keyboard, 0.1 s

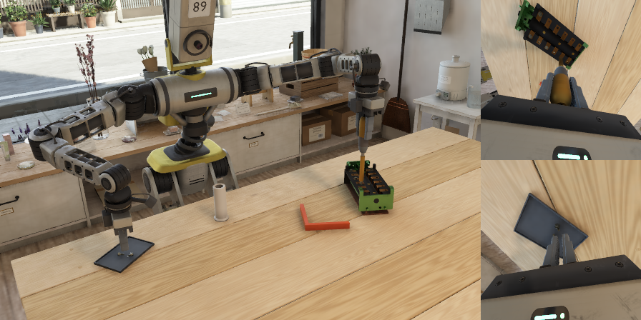R -354 709 1091, -6 100 7, 35 8 -93, 8. L 349 509 1334, 0 100 0, 40 0 -92, 30. Base. Camera 760, -2 40 92, 100 5 0

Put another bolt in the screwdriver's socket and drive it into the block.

L> x10
